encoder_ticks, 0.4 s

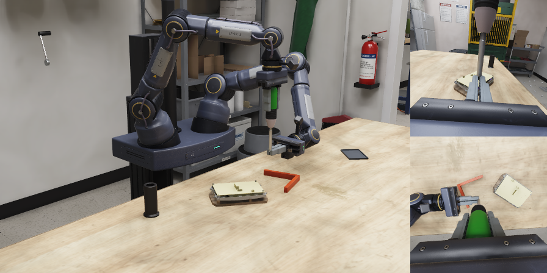R joints -31 38 -5 68 -16 82 29, 516 -39 275, 3 0 -100, 1 -100 0, 36. L joints 15 65 15 88 65 65 33, 515 -29 115, 0 -100 0, -100 0 0, 3. Torso joints 454. Base. Camera 1480 -1347 644, -67 69 -28, 72 70 0
1693,2477,1989,2823,1869,2983,2380,36,2216,2784,2215,3045,2789,2788,2426,3,454,0,0,2048

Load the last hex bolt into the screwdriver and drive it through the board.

1693,2479,1989,2817,1873,2992,2378,29,2219,2789,2217,3041,2790,2794,2423,14,454,0,0,2048
